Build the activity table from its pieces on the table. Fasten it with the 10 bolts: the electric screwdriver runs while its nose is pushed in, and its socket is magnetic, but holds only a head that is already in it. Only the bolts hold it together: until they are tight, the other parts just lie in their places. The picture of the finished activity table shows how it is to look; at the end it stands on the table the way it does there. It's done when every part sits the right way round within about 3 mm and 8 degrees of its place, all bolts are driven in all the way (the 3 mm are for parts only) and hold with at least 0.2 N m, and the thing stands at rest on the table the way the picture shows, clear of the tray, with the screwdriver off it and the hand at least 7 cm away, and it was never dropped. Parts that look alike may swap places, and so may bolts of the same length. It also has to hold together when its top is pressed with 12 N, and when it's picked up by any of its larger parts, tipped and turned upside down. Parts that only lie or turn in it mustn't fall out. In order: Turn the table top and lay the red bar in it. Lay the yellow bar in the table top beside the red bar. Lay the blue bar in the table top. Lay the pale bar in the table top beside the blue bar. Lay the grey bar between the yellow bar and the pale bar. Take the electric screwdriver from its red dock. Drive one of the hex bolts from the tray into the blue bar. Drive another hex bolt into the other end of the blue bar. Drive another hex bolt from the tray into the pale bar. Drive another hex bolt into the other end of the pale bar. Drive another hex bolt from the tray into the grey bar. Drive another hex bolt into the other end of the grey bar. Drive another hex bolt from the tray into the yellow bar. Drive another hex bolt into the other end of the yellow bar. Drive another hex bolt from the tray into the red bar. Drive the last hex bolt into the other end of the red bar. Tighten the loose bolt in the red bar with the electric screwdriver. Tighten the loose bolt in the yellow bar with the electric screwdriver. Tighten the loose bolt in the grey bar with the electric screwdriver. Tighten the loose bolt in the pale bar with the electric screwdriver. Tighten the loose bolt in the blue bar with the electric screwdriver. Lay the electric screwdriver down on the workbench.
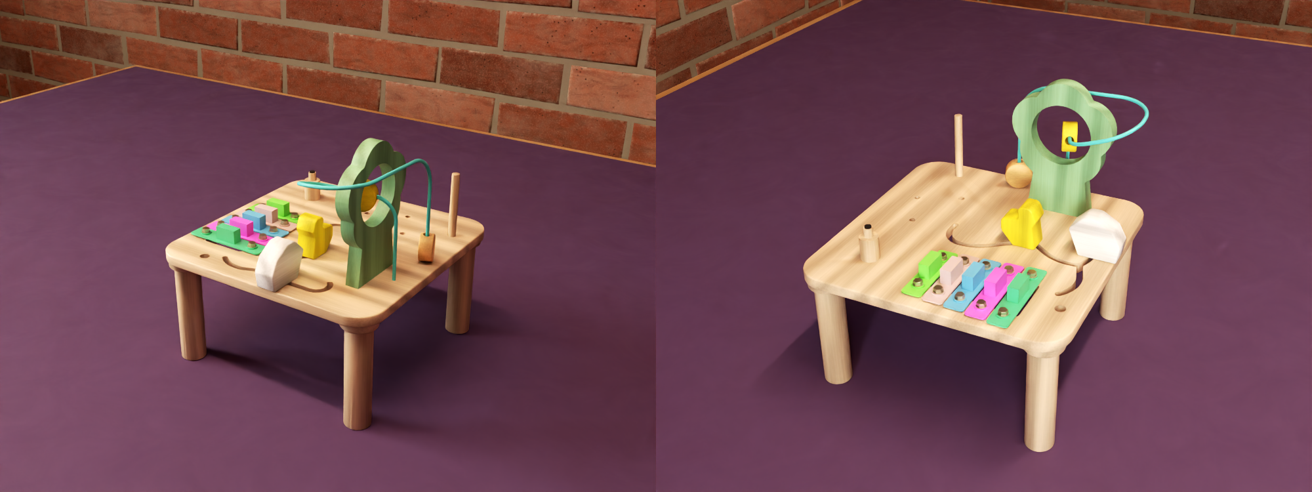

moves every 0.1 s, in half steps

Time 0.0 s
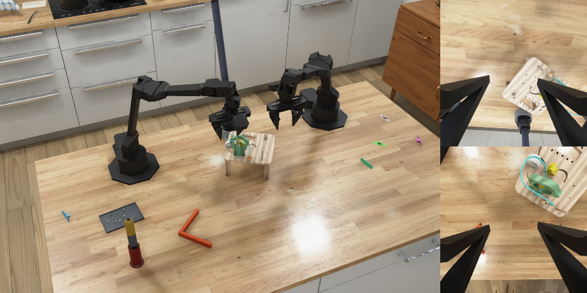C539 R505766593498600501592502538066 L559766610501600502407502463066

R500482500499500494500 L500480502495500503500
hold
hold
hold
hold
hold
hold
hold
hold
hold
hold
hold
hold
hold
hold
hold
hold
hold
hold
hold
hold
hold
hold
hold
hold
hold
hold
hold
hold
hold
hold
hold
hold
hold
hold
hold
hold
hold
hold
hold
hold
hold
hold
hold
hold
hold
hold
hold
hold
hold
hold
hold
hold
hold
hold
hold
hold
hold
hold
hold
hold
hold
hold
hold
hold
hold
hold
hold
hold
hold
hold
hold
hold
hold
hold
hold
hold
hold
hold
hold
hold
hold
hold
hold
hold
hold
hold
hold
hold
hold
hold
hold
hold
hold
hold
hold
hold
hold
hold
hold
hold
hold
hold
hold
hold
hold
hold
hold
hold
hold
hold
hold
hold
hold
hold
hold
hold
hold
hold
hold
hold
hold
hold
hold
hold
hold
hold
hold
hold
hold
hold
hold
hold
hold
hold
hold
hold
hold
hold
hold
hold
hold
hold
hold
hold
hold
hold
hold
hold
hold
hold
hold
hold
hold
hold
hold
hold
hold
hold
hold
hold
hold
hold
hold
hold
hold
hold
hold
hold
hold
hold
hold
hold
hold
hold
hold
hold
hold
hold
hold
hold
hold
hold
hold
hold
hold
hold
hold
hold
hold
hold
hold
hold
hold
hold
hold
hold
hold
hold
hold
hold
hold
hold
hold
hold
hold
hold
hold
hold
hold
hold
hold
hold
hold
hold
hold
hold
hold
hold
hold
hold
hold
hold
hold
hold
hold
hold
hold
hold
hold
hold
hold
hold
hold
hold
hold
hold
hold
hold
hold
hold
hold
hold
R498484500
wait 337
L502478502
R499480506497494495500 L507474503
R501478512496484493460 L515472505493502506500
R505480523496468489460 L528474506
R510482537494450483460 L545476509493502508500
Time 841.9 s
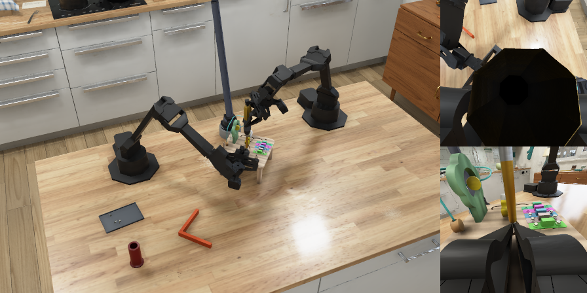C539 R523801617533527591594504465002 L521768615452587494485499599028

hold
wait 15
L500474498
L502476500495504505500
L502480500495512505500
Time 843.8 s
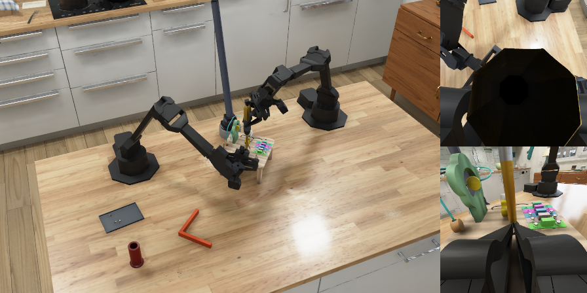C539 R523801617533527591594504465002 L521768616452587494487499599028

L502484500497522505500
L502484498497528505500
L502482498499528504500
L499478496
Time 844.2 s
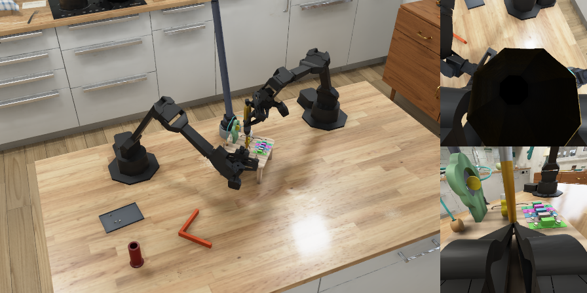C539 R523801617533527591594504465002 L521768616451587501501499600028

L499474494
L497474496496504503500
L499474496
hold
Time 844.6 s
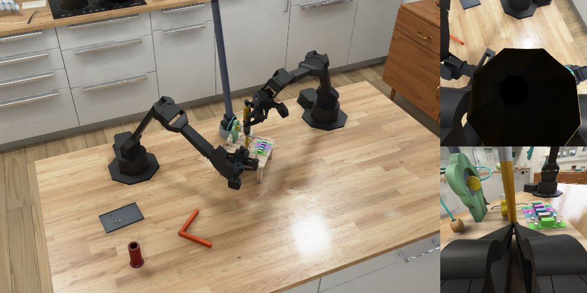C539 R523801617533527591594504465002 L521768616452587504504498600028

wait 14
L502472498
L502472500495498505500
L503468504495490505500
L503466505493480506500
L503464505493472506500
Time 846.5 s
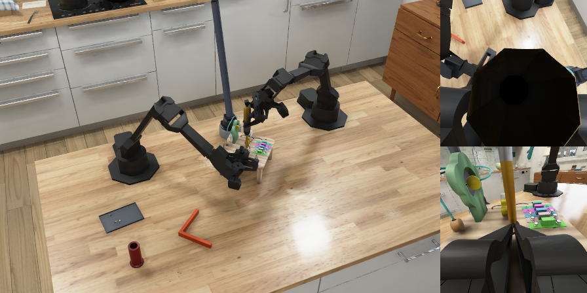C539 R523801617533527591594505465002 L521768615451587502500498600028

L502464508493470504500
L499464504493478504500
L496464503
L495464503
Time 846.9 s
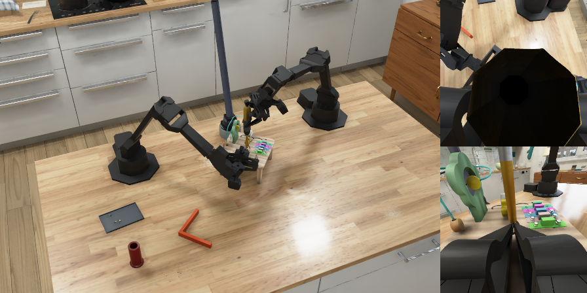C539 R523801617533527591594505465002 L521768615452588495486498599028

hold
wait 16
L498464502
L500462502
L503464504493494506500
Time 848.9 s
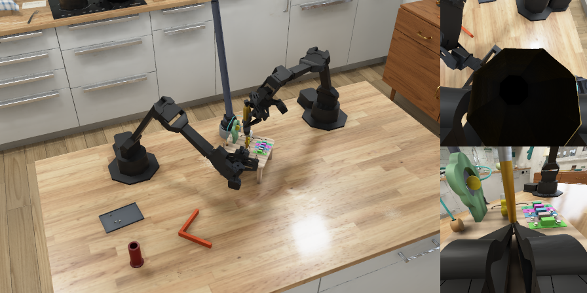C539 R523801617533527591594505465002 L520768615453588494486499599028

L504466507493484506500
L504466507493474506500
L504466507493470506500
L499466506493474506500
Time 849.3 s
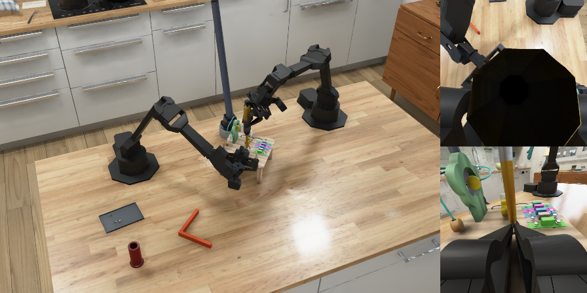C539 R523801617533527591594505465002 L521768615453588487472499596028

L495468503
L492468502
hold
hold
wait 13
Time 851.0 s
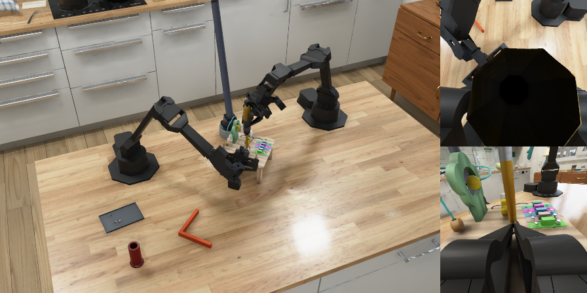C539 R523801617533527591594505465002 L521768615455588485468500595028

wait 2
L496466503
L498466502
L499464504493492506500
L499464506493482506500
L500464508493472506500
L500464508493470506500
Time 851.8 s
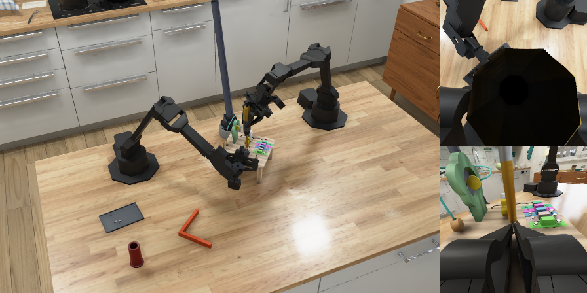C539 R523801617533527591594505465002 L521768614456588481460500592028

L497464505493478506500
L493466504
L490468502
hold
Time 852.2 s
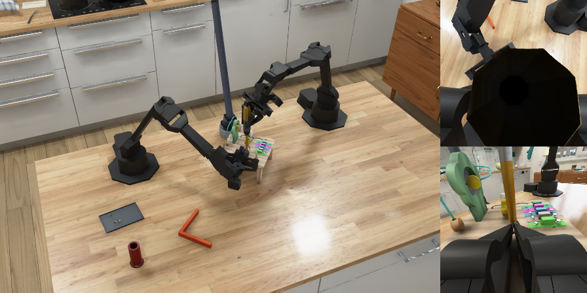C539 R523801617533527591594505465002 L521768614459588477451500587028

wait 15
L495466503
L498464502
L501464504493492506500
L504464507493482506500
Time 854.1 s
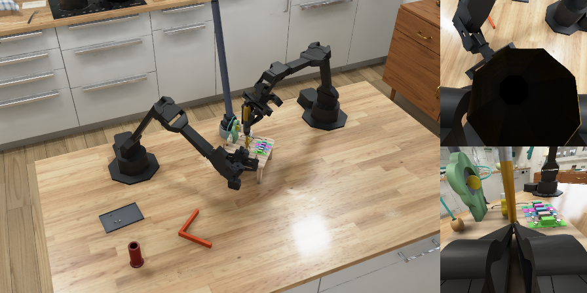C539 R523801616533527591594505465002 L521768614459588476449500586028

L504466507493472506500
L504466507493470506500
L499466504493478506500
L494468501
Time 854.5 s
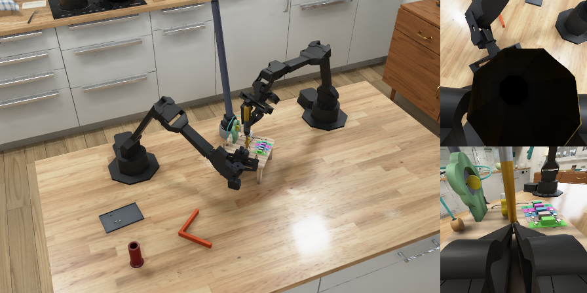C539 R523801617533527591594505465002 L521768614463588469437501578028

hold
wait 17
L498468498
L502466498
L502464500493492506500
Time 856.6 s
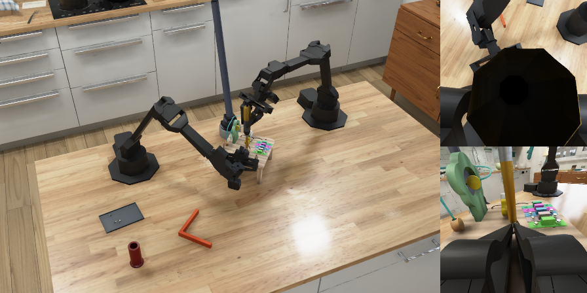C539 R523801617533527591594505465002 L521768614464588469436501577028

L498462502493482506500
L498462502493472506500
L497462505493470506500
L497462505493476506500
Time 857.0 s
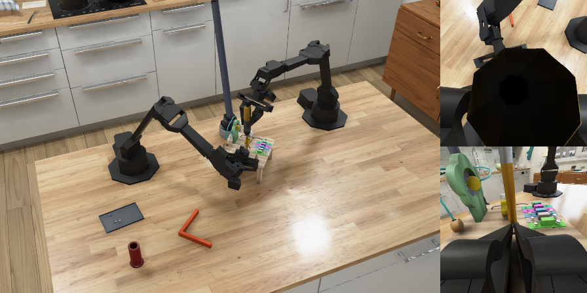C539 R523801617533527591593505465002 L522768614469588463425502567028

L497464505
L495464505
hold
hold
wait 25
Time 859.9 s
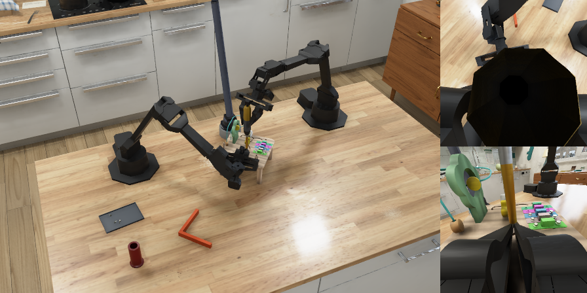C539 R523801617533527591594505465002 L522768614471588462423502564028

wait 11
R504478497499502494515
R504478497499502494508
hold
hold
R503474495 L496462503
R502466491498500492500 L496460499
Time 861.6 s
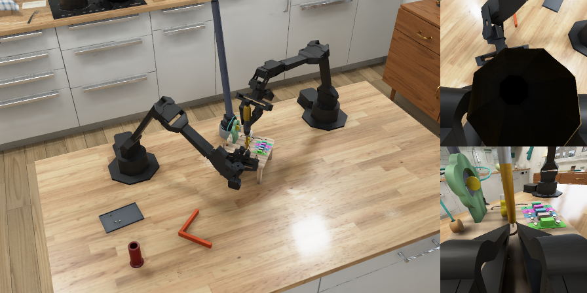C539 R523801617533527591593505465009 L522768614471588462423502564028

R499460484 L495456497
R491458475497502496500 L495452497
R481460467496506499500 L495454495
R469460461491510504500 L499458494495504505500
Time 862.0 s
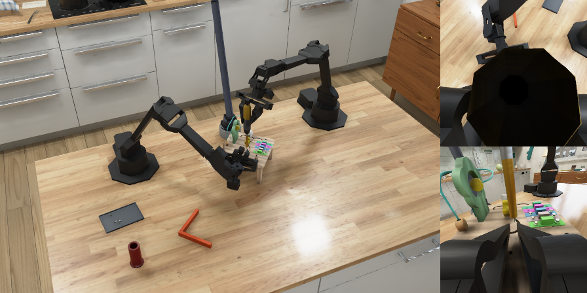C539 R522800615533527591593506464009 L522766614471588462423502564028

R451464459488518513500 L501460494495506505500
R429470456484524522500 L507460494495508505500
R410476450482532530500 L514456497495506505500
R392482443481538537500 L525452503495506505500
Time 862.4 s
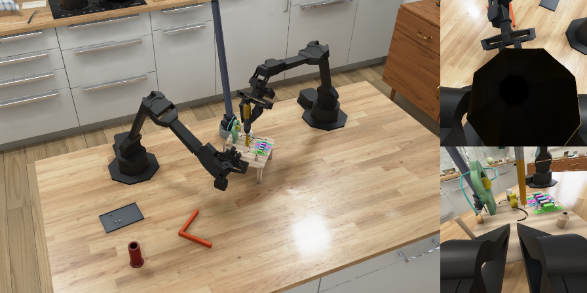C539 R512798609538537585588515454009 L522766614470588464426502567028

R380488437480542541500 L533448511495506505500
R374494437478546541500 L540446516495506507500
R372498437478546543500 L545444517493506508500
R370502437480548543500 L548450516493506508500
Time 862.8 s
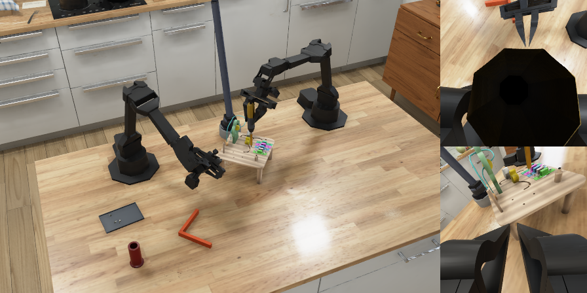C539 R493799599545555570569529433009 L526766616470589466428502569028

R368504438482548543500 L550456516493506508500
R369508440482550543500 L552458516493508508500
R367508442482550541500 L554462515
R366508445482550541500 L554464515493506508500
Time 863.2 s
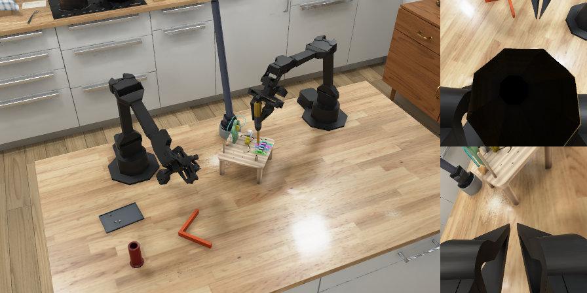C539 R473801589546571553540537416009 L533766618469590469431502572028

R365510443484552540500 L550466516493506508500
R364514437484552540500 L544468515493508508500
R366516436484552540500 L533468513493506508500
R366520436484552538500 L524468509493506508500
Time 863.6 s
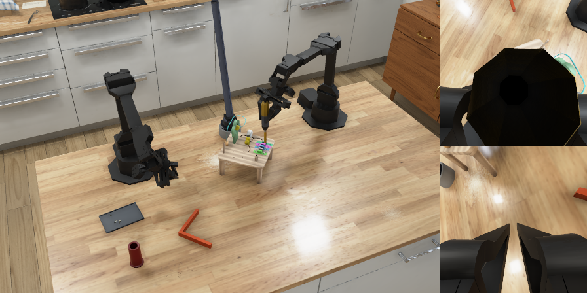C539 R452804580540584535506536407009 L540767620468590470434502575028

R369522440485552538500 L515468505493506508500
R369522440485552536500 L511468504
R371522439485552536500 L509468502
R370522435485552536500 L506468501
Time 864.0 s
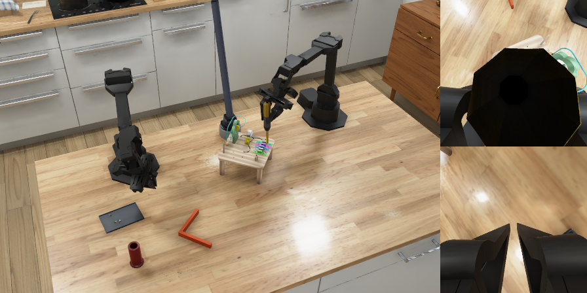C539 R431809571530594520473528408009 L541769621468590472436501577028

R367520432485552536500 L506466501
R365522432485552534500
R367524432484550532500 L506462501
R378522434484546530500
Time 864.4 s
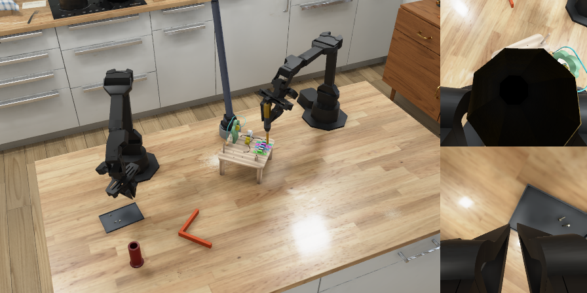C539 R411813562515599507444515419009 L542770621468590472436501577028

R393520441485540528500
R412520451488530523500
R433524463491522516500
R453528479494514509500
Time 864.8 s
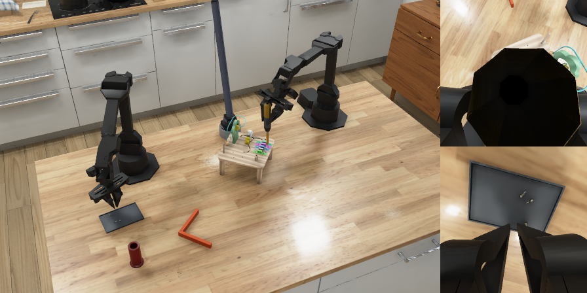C539 R396818555503600501428503430009 L542770621468590472436501577028

R469528490
R483524495498504502500
R490520500
R494514499500500502500
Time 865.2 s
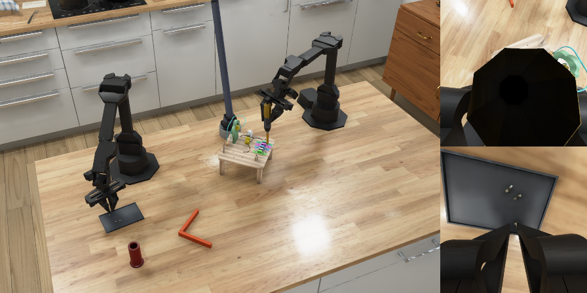C539 R393823554501600500426501433009 L542770621468590472436501577028

hold
R496504499
hold
hold
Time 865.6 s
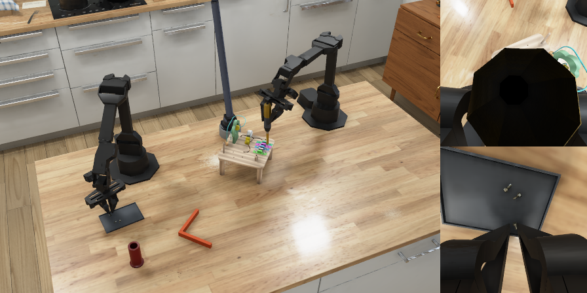C539 R393824554501600500426500432009 L542770621468590472436501577028

hold
hold
hold
hold
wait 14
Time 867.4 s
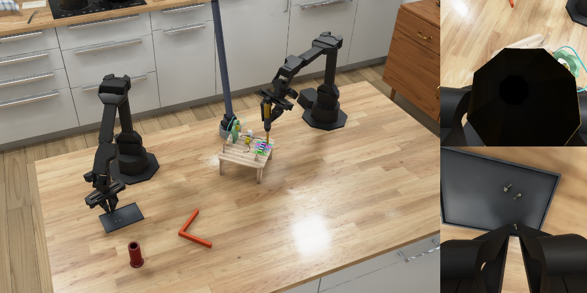C539 R393824554501600500426500432009 L542770621468590472436501577028

hold
hold
hold
hold
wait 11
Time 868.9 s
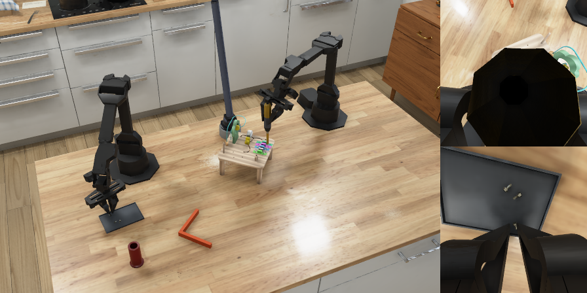C539 R393824554501600500426500432009 L542770621468590472436501577028

hold
hold
hold
hold
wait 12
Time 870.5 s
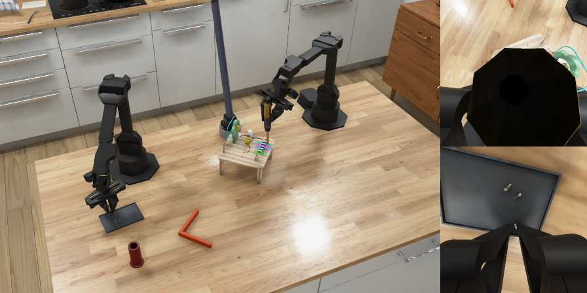C539 R393824554501600500426501432009 L542770621468590472436501577028

hold
hold
hold
hold
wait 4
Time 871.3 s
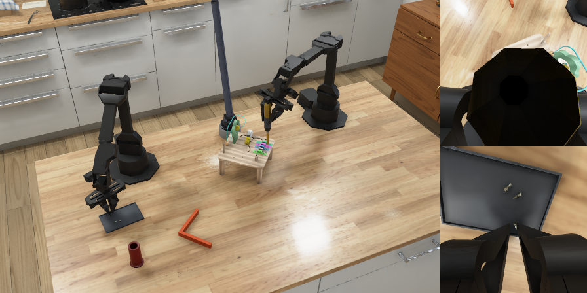C539 R392824554501600500426501432009 L542770621468590472436501577028

hold
hold
hold
hold
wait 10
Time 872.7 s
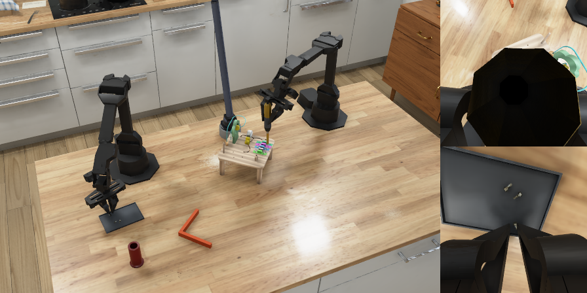C539 R392824554501600500426501432009 L542770621468590472436501577028

hold
hold
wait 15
R495500497 L506464501
R493506495 L511466502
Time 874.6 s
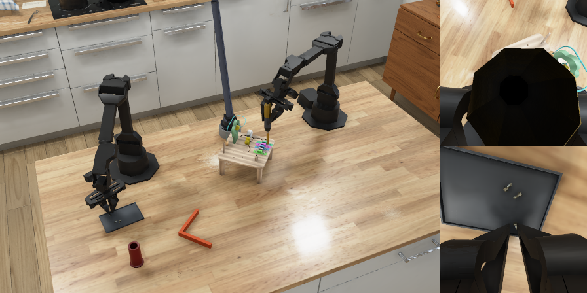C539 R392824554501600500426501432009 L542770621468590472436501577027

R492510493 L513468501
R492512491 L513466501
L510466500
R494504493
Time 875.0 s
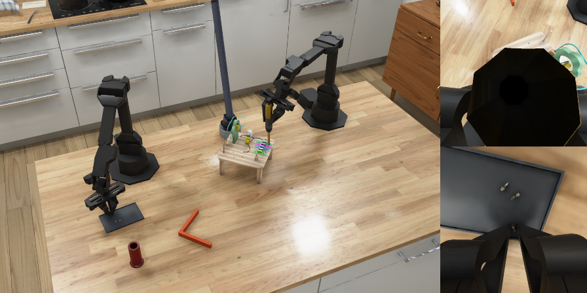C539 R392826554501600501426501433009 L543771622468590472436501577027

R494500493
R494498493498500500491 L504464499
hold
R496494493 L502464498
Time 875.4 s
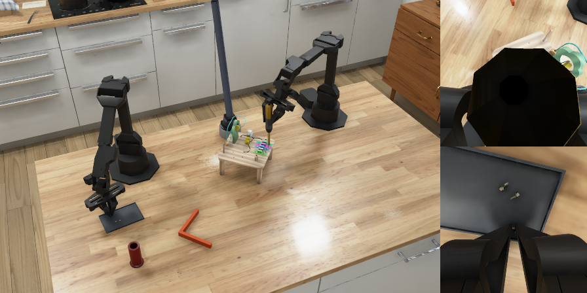C539 R392827554501600501426501433006 L543771622467590472436501577027

R500492490
R503492485 L502466498
R506490478 L502468500
R507490474 L502470500
R507490474 L502470498
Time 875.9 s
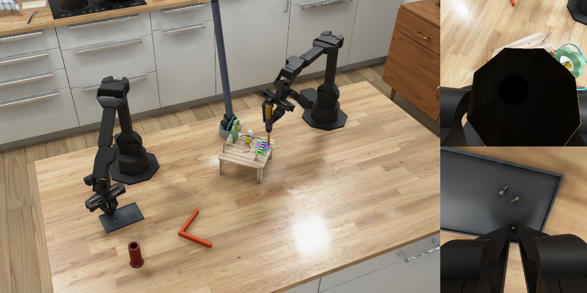C539 R393827553501600501426501433006 L543771622467590471436501577027

R505492476
L500470498
R503492483496500501514
R501492485496500501505
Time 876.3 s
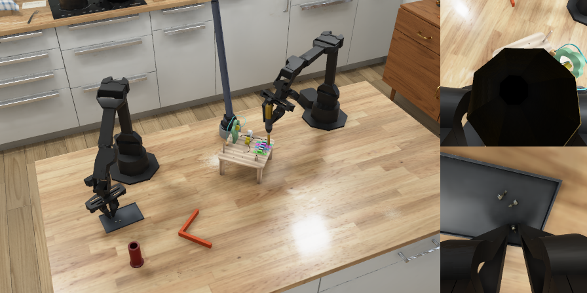C539 R393827552501600501426502433017 L543771622467590471436501577027

R501488485
R501482484
R499474484
R493470485
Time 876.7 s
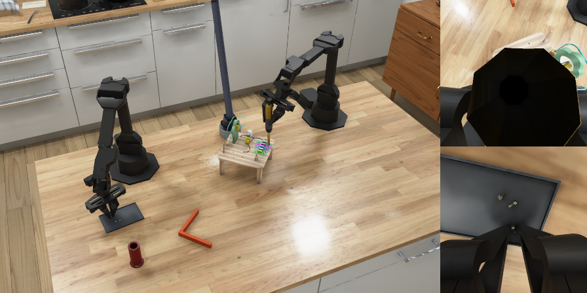C539 R393826552501600503426502433011 L543771622467590471436501577027

R490470490
R485472497
R484478501
R486484503
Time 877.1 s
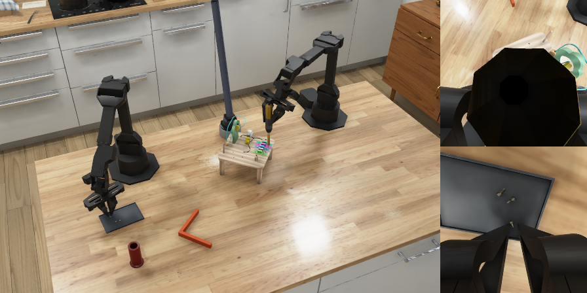C539 R392824552501600502426502433011 L543771622467590471436501577027

hold
hold
hold
hold
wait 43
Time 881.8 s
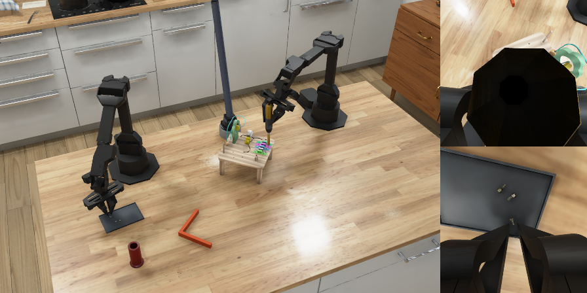C539 R391824553501600502426502433011 L543771622467590471436501577027

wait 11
R497490495494498501503
R497492496494494501500
R496494499494488499495
R496500501494484499500 L495468497
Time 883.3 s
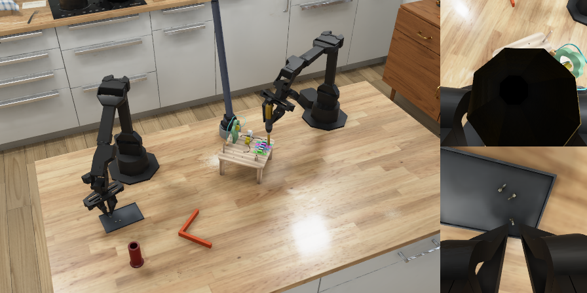C539 R391824553501600501428501431014 L543771622467590471436501577027

R494504501494482499500 L491464498
R496508499492484502500
R496510499494484501500 L492464500
R498508498 L495468503
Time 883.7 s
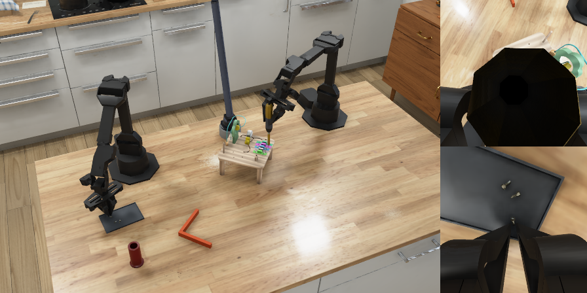C539 R391826553501600499435500424007 L543771622467590471436501577027

R498508500498492500500 L497470507
hold
R498502498 L497470505
L496468503
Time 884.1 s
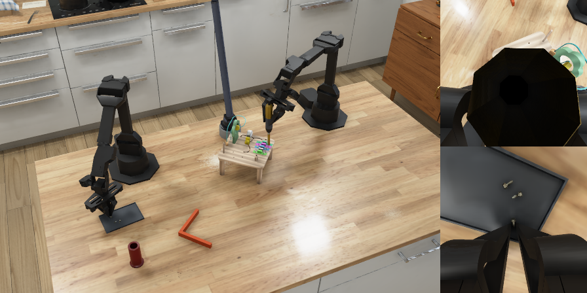C539 R391827553501600498438499422007 L543771622467590472436501577027

R498502498498500500492 L496470503
L495472503
L495472503
L494472501
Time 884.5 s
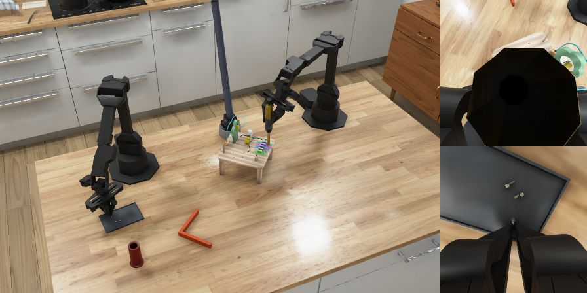C539 R391827554501600499437500422002 L543771622467590471436501577027

R495502495498500500500
hold
hold
hold
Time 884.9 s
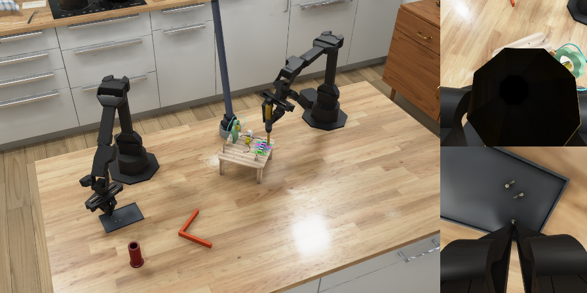C539 R391827553501600498438499422002 L543771622467590471436501577027

hold
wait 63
R495500495
R496490491496500501500
R495476485494500501500 L496470501
